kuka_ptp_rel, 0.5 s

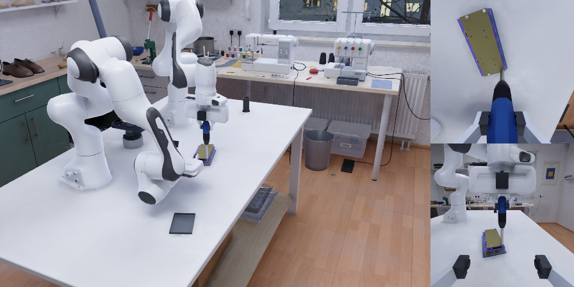R joints -30 33 14 139 73 93 11, 440 -237 897, 0 99 14, 100 0 -1, 80. L joints 38 13 9 126 -1 40 -43, 439 -47 945, -1 -3 -100, 100 0 -1, 28. Camera 1158 -1452 1587, -40 82 -42, 90 42 -2

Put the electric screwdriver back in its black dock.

L: PTP_REL {A1 1.45, A2 -1.10, A3 -0.49, A4 1.76, A5 -3.19, A6 -1.96, A7 3.53}
L: GRIP(0.0)
